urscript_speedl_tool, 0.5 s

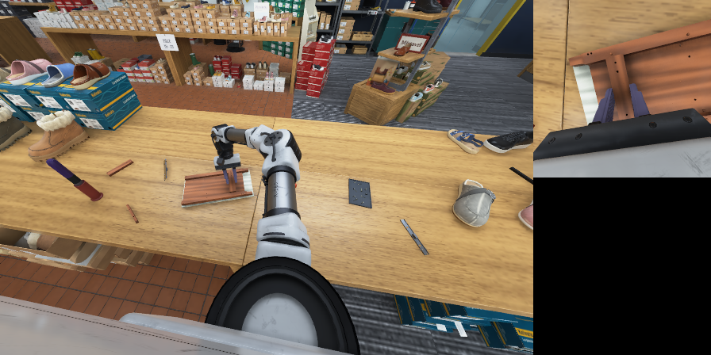R -164 648 527, 9 93 -36, -98 2 -19, 28. Base. Head 9 50. Camera 687, 0 77 64, 100 0 0

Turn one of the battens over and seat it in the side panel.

speedl(in_tool([-0.005, 0.000, 0.009, 0.01, -0.04, 0.00]), a=5)
rq_move(255)
set_base([0.000, 0.000, 0.000])
set_head([0.00, 0.00])
